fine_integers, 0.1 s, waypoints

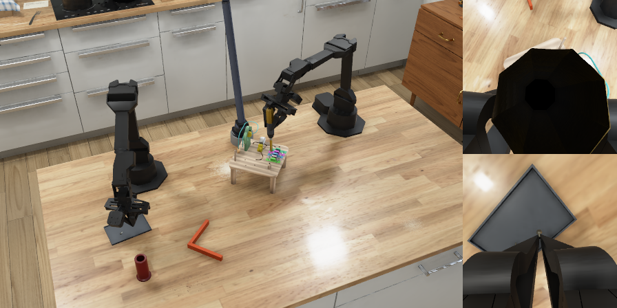R 348 -565 41, 0 4 -100, 55 83 4, 2. L 240 13 232, 16 -42 -90, -94 -33 -1, 28. Camera 1589 -671 1310, -73 28 -63, 37 93 -1
34817,-56466,4079,-9021,-29991,-681,173,23969,1339,23196,23102,-16350,5497,2753

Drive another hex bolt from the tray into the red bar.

33816,-48793,5240,-9619,-28893,-2641,0,23914,1344,23241,23134,-16394,5468,2257
